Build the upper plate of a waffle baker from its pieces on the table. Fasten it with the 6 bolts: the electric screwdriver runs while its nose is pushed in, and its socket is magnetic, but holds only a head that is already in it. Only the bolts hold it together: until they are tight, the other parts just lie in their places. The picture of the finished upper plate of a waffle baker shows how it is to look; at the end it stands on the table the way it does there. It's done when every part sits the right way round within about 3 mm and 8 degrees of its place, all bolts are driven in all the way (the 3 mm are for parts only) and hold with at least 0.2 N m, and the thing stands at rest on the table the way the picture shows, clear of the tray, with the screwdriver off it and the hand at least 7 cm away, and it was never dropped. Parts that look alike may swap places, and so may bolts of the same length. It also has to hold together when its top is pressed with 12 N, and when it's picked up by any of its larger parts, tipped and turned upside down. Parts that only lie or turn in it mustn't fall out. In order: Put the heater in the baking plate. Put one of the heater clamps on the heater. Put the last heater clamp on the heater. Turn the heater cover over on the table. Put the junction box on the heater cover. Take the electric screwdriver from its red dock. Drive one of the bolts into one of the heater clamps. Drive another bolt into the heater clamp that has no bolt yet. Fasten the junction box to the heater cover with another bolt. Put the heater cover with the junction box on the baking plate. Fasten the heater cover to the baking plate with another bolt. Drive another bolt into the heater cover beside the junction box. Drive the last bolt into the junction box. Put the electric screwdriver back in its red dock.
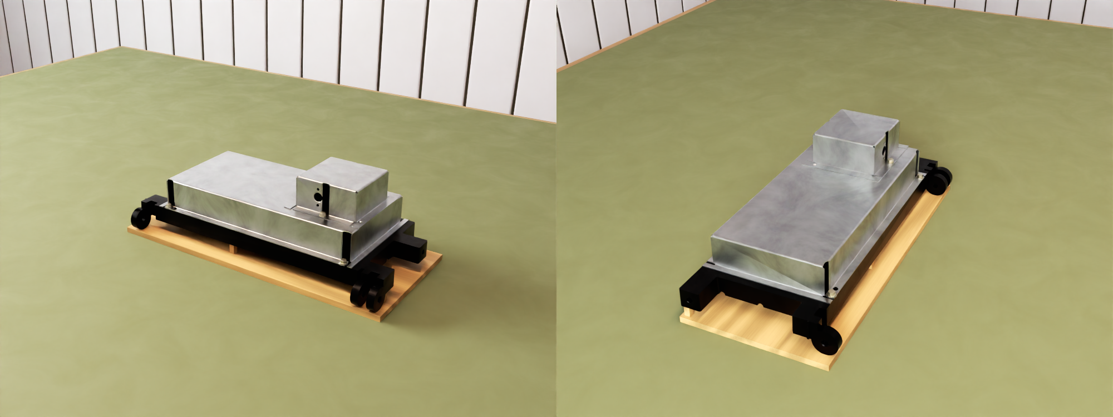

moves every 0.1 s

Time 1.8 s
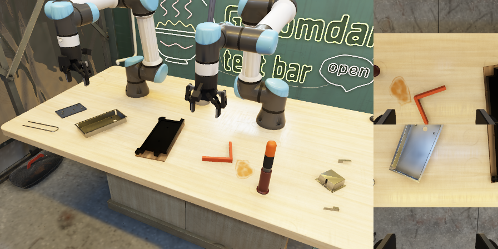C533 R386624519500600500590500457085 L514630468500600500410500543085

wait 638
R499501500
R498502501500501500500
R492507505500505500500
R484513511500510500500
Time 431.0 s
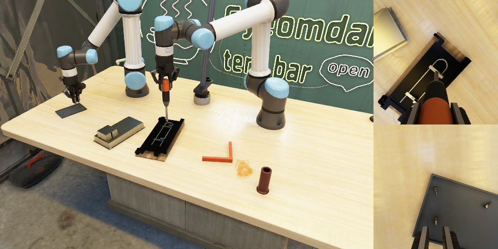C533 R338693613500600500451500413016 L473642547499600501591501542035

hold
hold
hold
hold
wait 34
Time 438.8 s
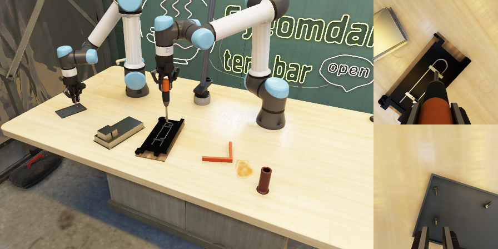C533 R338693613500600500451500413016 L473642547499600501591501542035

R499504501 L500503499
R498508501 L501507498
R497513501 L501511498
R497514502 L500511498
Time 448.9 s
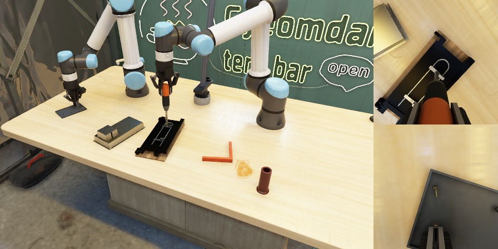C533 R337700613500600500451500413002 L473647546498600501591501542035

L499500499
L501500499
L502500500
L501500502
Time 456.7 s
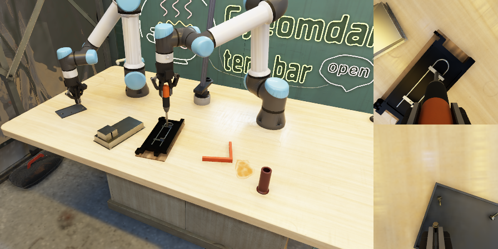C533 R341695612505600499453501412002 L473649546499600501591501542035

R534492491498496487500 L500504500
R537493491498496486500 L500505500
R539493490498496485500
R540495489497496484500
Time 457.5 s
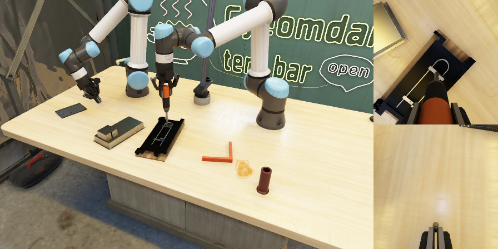C533 R376689603546589496468512406002 L473649546499600501591501542035

R540495488496496484500 L501504500
R539493487496497484500
R538492487496497484500
R539493489495497485500 L500504500
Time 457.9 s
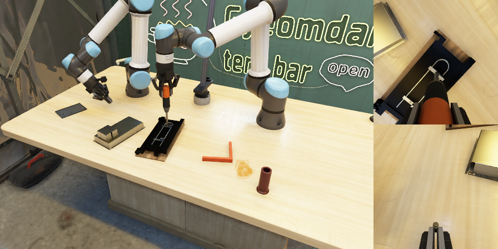C533 R393686598564576494477513404002 L473649546498600501591501542035

R541494490495497484500
R541494490495497485500
R541494489495497485500
R541494488494498484500 L500505500
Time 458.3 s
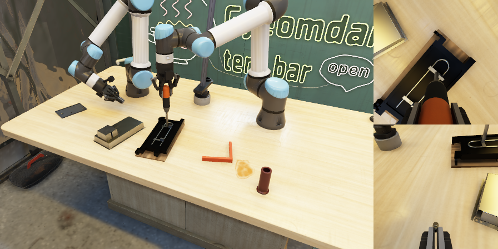C533 R411683593579560493484510402002 L473650546498600501591501542035

R540495487494498484500
R540496487494498485500
R539496489494499485500
R539495492495499485500
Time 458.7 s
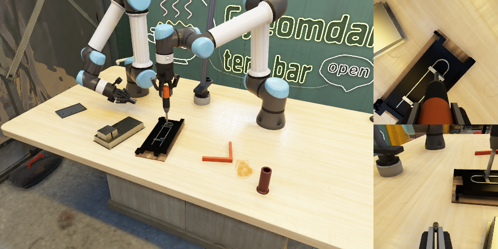C533 R428681588591541492489505401002 L473650546499600501591501542035

R534495493495499487500
R528496493495500489500
R520497495497500492500 L500504499
R511498497498501495500
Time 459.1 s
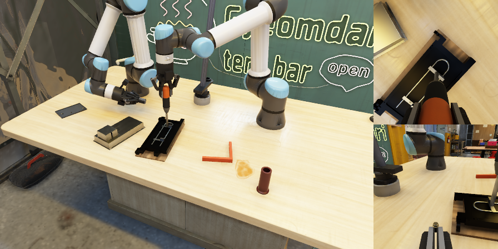C533 R440680585596526492491500400002 L473650546499600501591501542035

R504498498
hold
hold
hold
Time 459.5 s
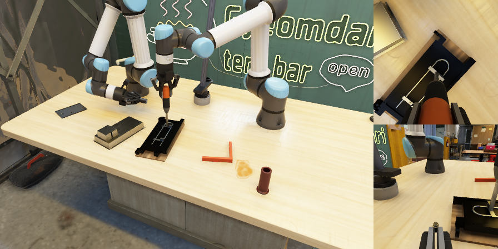C533 R441679585597524491490500400002 L473650546499600501591501542035

hold
hold
hold
L501504500499500500500
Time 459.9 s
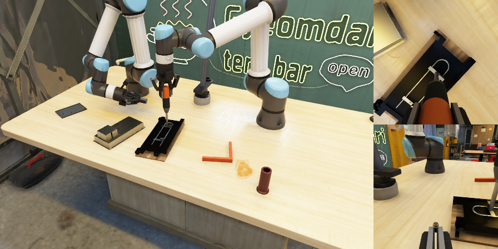C533 R441679585597524490490500400002 L473650546499600501591501542035

hold
L500502500
L500500499
L501495500
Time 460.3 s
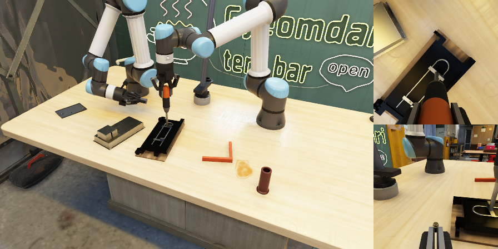C533 R441679585597524490490500400002 L473649546499600501591501542035

L501486501
L500480501
L500478500
L500483500
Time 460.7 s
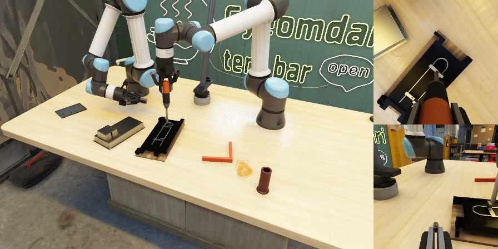C533 R441679585597524491490500400002 L474643546499600500591501542035

L500491500
L500497500
hold
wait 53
L499498500
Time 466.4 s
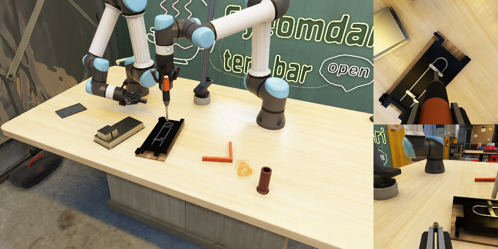C533 R441679585597524491490500400002 L473640546499600501591501542035

L499497501
L495492505500502500500
L490486511500504500500
L482483520500507500500
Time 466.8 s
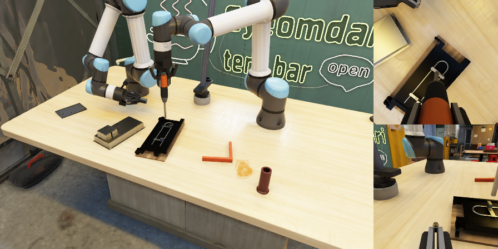C533 R441679585597524491490500400002 L470637549499600500593501538035

L476483530500510500500
L472482537500511500500
L470482538500512500500
L469481538500512500500
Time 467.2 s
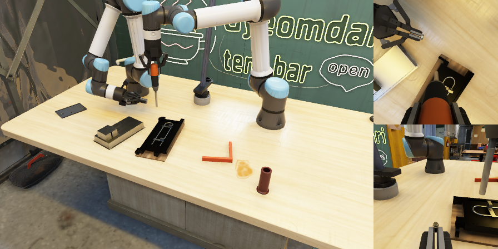C533 R441679585597524491490500400002 L458629565499600500598501521035

L469480538501512500500
L472481537501512501500
L478484533500511501500
L483488527500509500500
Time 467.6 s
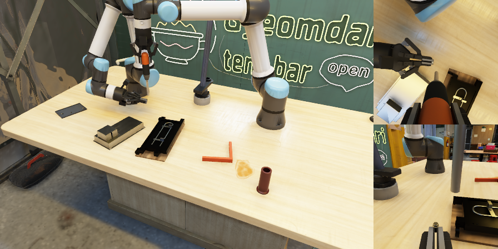C533 R441679585597524491490500400002 L447621581499600500600501504035

L487494518501506500500
L492498510501503500500
L497499504
L499500500
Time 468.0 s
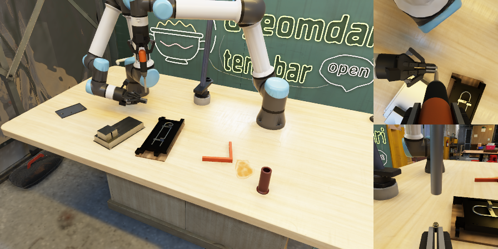C533 R441679585597524491490500400002 L444621584499600501600501500035

hold
hold
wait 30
L500500500500501500500
L501504500
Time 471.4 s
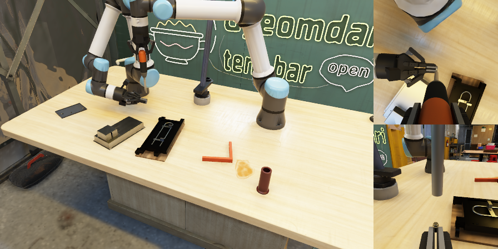C533 R441679585597524490490500400002 L444621584499600501600501500035

L502508501500501501500
L503515502499501502500
L503519502499501502500
L502516501
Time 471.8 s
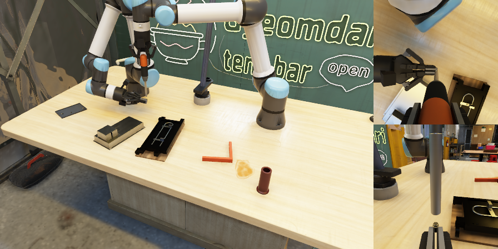C533 R441679585597524490490500400002 L445628585498600500600502498035

L501509500
hold
L500500500
hold
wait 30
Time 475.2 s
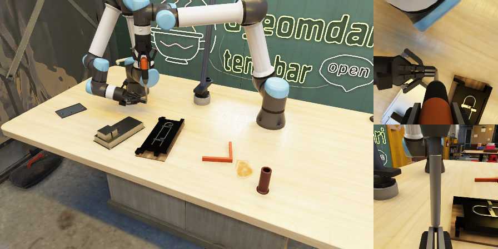C533 R441679585597524491490500400002 L445631585497600500600503498035

L501500500500499500500
L501500500500496500500
L500500500500493500500
L499500500500492500500
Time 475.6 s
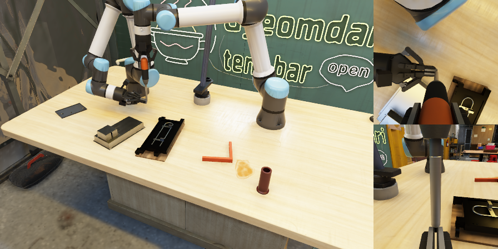C533 R441679585597524491490500400002 L445631585497600500600503505035

L499501500500496500500
L500500499500505500500
L501500499500513500500
R500499500 L501500499499516500500
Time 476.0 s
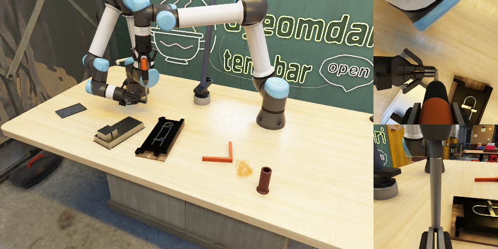C533 R441679585597524490490500400002 L445631585497600500600503495035

L501500500499512500500
L500500500500502500500
L500500500500496500500
L499500500500496500500
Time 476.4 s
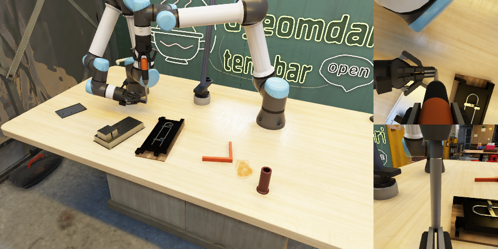C533 R441679585597524490490500400002 L445631585497600500600503492035

hold
L500500500
hold
hold
hold
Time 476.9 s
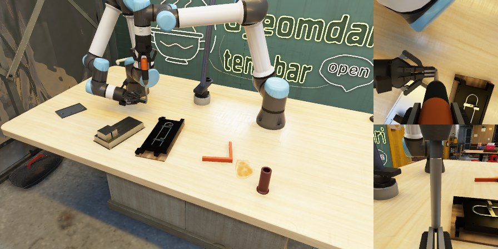C533 R441679585597524491490500400002 L445631585497600500600503492035

R500500500500499499500
hold
hold
R500499500
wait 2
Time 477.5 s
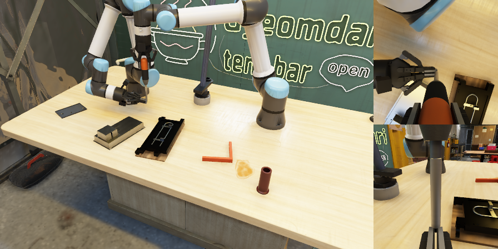C533 R441679585597523491491500400002 L445631585497600500600503492035

hold
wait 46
R500500500500500500505
hold
hold
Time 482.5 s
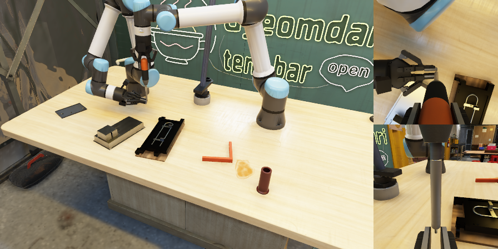C533 R441679585597523491491500400011 L445632585497600500600503492035

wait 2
L500498500
R499500500 L500496500
R497500499 L500493499
R490499498500502501500 L498490495500498500500
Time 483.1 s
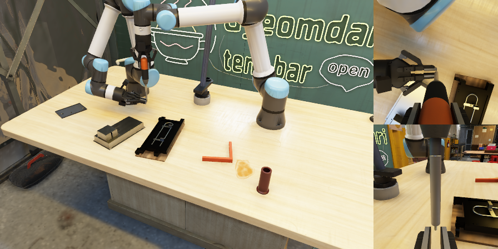C533 R441679584597523491491500400011 L445630585497600500600503492035

R480499496501504502500 L494488487500495500500
R472500489502507503500 L488491477500491500500
R467500480503510504500 L481498467501487500500
R463501472503514506500 L477504460501484499500
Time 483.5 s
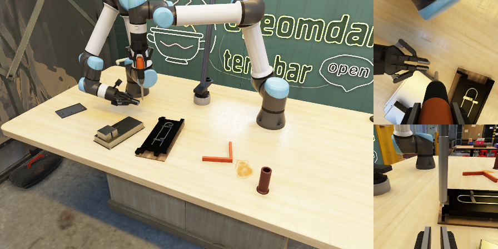C533 R429679579594528482481502402011 L440627575497600500600503506035

R461502466503517507500 L476506457501483500500
R461503460504519507500 L476506456500483500500
R463502455504520507500 L477506455500483500500
R469502452503521507500 L477506455501483500500
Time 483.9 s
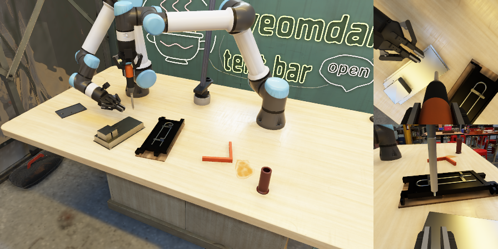C533 R413680563583539461456504410011 L430630556498600500595502531035

R476501450502522507500 L477506456501483501500
R482501449502521506500 L477507457500483500500
R487501450501519505500 L478506458500483500500
R492502455500517504500 L479507458501483500500
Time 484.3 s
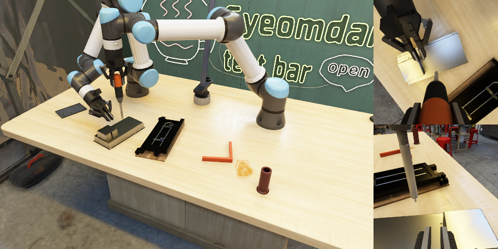C533 R404681541566548442432503426011 L420633537498600501584501555035

R495502466500514504500 L479508460501485501500
R497503478499511502500 L483509468500488500500
R498505487499507501500 L488507479500492500500
R500506494 L493505489500496501500
